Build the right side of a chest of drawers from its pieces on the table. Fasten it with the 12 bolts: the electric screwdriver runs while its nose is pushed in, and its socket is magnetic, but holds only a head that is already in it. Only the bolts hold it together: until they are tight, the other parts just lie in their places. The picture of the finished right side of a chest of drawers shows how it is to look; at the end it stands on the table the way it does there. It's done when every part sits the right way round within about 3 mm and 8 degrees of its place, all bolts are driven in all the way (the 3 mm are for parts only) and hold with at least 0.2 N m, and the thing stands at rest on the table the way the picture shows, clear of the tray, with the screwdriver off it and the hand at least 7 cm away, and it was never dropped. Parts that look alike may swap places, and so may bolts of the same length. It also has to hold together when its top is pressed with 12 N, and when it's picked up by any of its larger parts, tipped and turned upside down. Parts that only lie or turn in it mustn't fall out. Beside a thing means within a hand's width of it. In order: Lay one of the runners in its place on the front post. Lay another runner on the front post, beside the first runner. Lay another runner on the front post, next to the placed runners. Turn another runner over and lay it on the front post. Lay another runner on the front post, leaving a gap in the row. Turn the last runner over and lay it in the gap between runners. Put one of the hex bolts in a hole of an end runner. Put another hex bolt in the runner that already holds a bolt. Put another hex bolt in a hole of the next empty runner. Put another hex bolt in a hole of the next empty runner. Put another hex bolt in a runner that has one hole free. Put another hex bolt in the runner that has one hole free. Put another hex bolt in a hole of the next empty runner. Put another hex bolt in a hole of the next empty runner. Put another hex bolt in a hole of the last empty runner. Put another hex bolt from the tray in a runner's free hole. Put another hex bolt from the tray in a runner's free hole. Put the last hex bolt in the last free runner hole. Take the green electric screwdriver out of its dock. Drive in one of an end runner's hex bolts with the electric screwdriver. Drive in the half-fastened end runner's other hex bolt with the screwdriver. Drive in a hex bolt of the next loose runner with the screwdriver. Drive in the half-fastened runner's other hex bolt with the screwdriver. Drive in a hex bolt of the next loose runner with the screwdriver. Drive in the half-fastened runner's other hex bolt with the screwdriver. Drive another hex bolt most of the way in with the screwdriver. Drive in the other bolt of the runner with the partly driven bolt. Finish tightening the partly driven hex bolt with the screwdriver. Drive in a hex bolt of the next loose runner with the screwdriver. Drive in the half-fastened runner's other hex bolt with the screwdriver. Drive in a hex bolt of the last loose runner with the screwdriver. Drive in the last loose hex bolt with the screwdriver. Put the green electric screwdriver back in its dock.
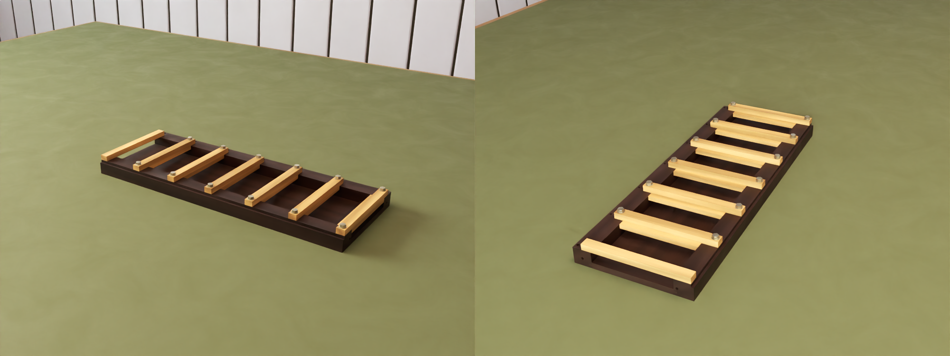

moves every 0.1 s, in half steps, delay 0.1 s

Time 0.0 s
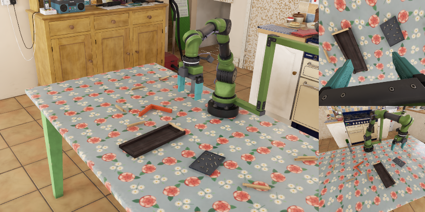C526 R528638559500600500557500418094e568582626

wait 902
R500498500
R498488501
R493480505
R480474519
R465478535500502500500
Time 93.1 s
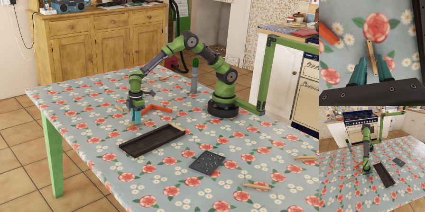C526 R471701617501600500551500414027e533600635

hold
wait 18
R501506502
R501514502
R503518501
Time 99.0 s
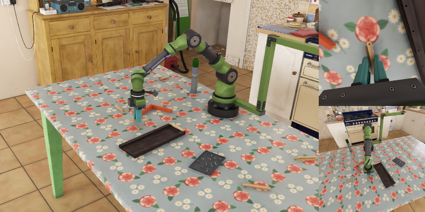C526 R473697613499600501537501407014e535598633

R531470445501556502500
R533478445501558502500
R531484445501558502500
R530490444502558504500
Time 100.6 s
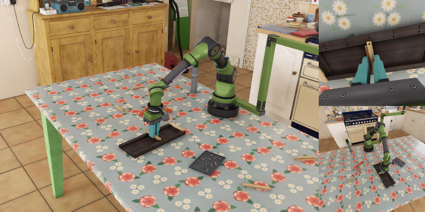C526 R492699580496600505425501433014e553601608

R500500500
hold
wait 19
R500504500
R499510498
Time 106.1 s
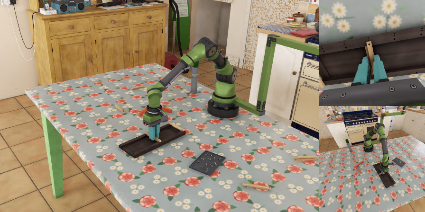C526 R493702579500600501426501433014e551602609

hold
hold
hold
hold
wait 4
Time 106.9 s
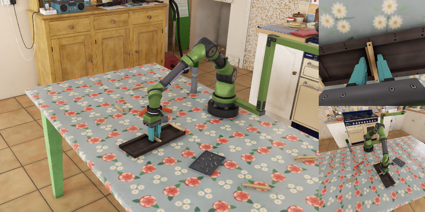C526 R493702579500600501426501433027e551602609

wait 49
R500496500
R499486503
R496470510
R489456524
R476448545
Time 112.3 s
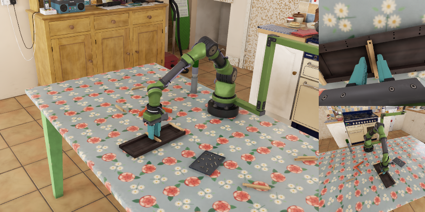C526 R493699580500600501426501433027e551601610

R464446570500502500500
R459450587
R454462596499502498500
R454474600
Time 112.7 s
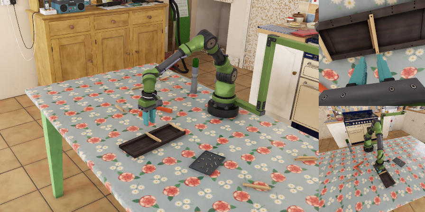C526 R486688594500600501425501434027e550595618

R453482603500502500500
R453488603
R449492600501502502500
R449496600
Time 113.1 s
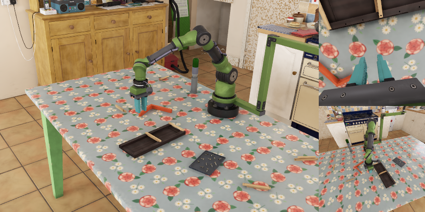C526 R475683615501600500424501435027e545593627

R449500600500502500500
R449508600500502500500
R448512598
R448520598500502500500
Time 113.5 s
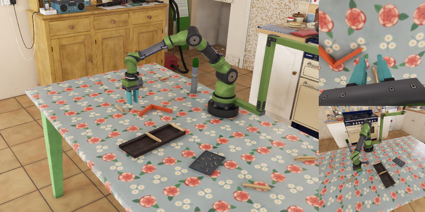C526 R464684637500600500423501436027e536597635

R452532597
R458542585
R470548563501502502500
R480544541
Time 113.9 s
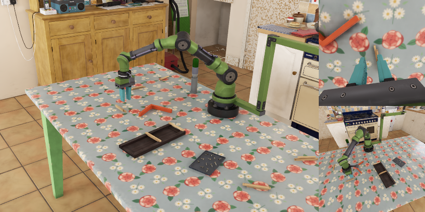C526 R453690657501600500423501437027e525606645

R489534520
R495522509
R499514503
R498508501
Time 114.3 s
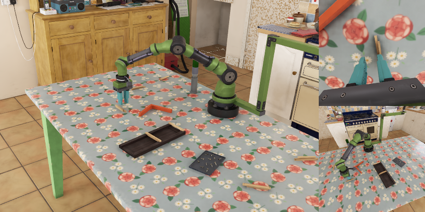C526 R451697663500600500422500437027e521611647

hold
R500502500
hold
hold
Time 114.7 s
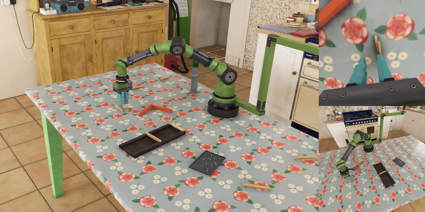C526 R450699663500600500422500437027e521611648

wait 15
R500506500
R501512502
R498514501
R495512498
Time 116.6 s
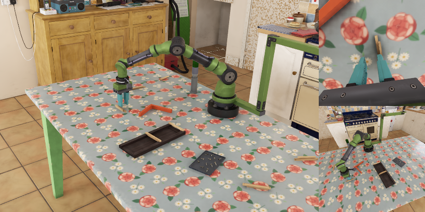C526 R450700663500600500422500437027e520612648

R493506494
R491504493
R490504491
R491504493
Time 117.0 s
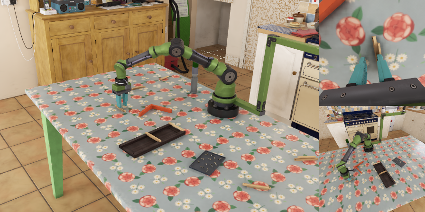C526 R449701662500600500422500437027e519614647

R491504493
R491502495
R495498498
R500494500
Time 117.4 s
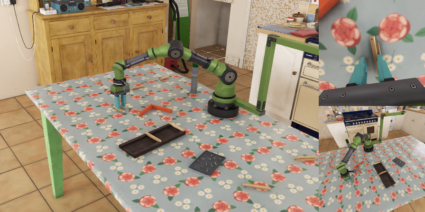C526 R447702661500600500422500437027e518616647

R497496497
R490498491
R486502487
R486500487
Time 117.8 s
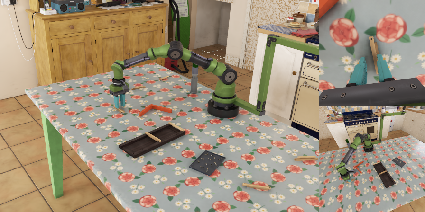C526 R445701660500600500422500437027e518617647

R491500493
hold
R500500500
hold
hold
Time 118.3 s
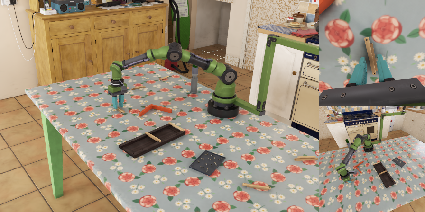C526 R444701658500600500422500437027e517619647

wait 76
R500504500
R499510498
R499516498
R497516499
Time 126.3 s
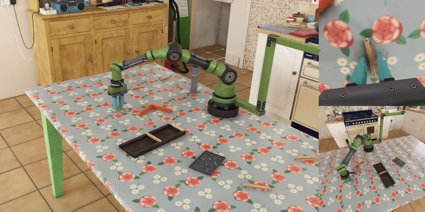C526 R444703658500600500422500437027e517619647

R498512501
R500506500
hold
hold
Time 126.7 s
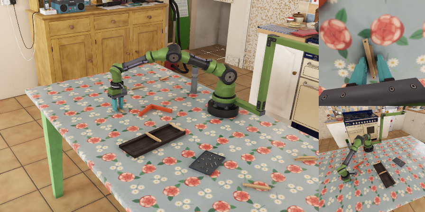C526 R444705658500600500422500437027e516621647

R500500500500500500483
hold
hold
hold
hold
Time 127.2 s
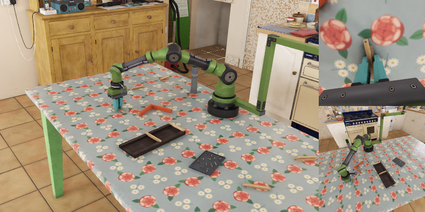C526 R444705658500600500422500437014e516621647

hold
R500500500500500500495
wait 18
R500498500
R502492499500498500500
R503482497500496500500
R509468490500486500500
R516458480500474500500
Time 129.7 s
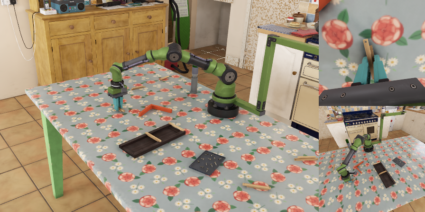C526 R444703658500600500423500436014e517620647

R524456470497460499500
R530460463499450498500
R536466456499444498500
R539472453499442498500
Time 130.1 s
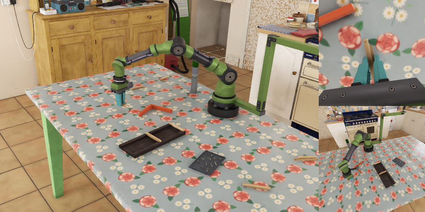C526 R449694652500600500443500418014e522610645

R537476454499440498500
R536480452499440498500
R537482454497442499500
R538484456497442499500
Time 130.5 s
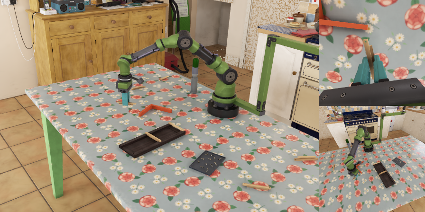C526 R457689642501600499485499401014e529602643

R537486454497440499500
R539490453499440498500
R539492453498442501500
R537494454498442501500
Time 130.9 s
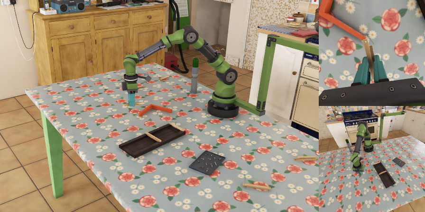C526 R465686632502600498529498404014e535596642

R536496452497440499500
R536498452497440499500
R537498454497442499500
R536496452498442501500
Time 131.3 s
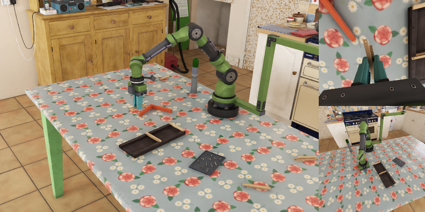C526 R474685622503600497568496426014e539592642

R537498454498442501500
R538502456498440501500
R538504456497440499500
R537504454496442500500
